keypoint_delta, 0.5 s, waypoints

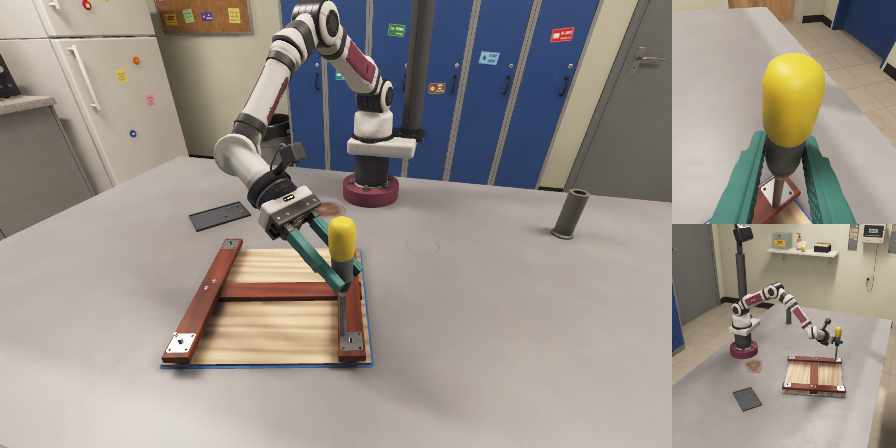R 6 275 321, 65 50 -58, -66 0 -75, 29. Camera 434, -1 52 85, 100 2 0

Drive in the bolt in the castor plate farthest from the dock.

R483478503472500465508500511
